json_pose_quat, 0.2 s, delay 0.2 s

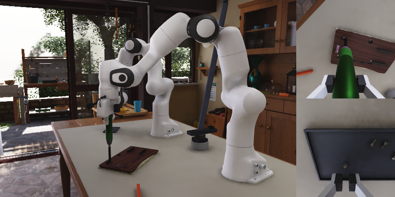R 335 -654 30, 1 0 -100, 51 86 0, 9. L 535 12 222, 2 -1 -100, -61 -80 -1, 33. Camera 863 1145 487, -42 -90 -14, -90 43 -1
{"right": {"position": [0.335, -0.654, 0.030], "rotation": [0.003, 0.266, 0.964, 0.001], "gripper": 0.009}, "left": {"position": [0.535, 0.012, 0.222], "rotation": [0.001, 0.947, -0.320, 0.013], "gripper": 0.033}}

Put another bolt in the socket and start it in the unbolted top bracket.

{"right": {"position": [0.336, -0.654, 0.030], "rotation": [0.002, 0.266, 0.964, 0.000], "gripper": 0.010}, "left": {"position": [0.534, 0.013, 0.215], "rotation": [0.001, 0.947, -0.320, 0.014], "gripper": 0.000}}
